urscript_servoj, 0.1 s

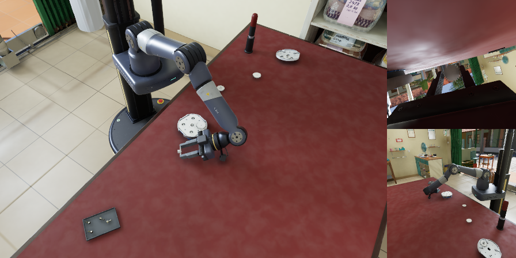R joints -7 81 39 -51 107 -47, 588 -106 37, -46 -80 -38, 87 -50 0, 41. Torso joints 430. Base. Camera 1134 -415 966, -52 34 -78, 55 84 0
servoj([-0.1147, 1.4095, 0.6730, -0.8936, 1.8638, -0.8219])
rq_move(160)
set_torso([0.430])
set_base([0.000, 0.000, 0.0000])

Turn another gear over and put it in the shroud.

servoj([-0.1144, 1.3439, 0.7212, -0.8514, 1.8568, -0.7850])
rq_move(183)
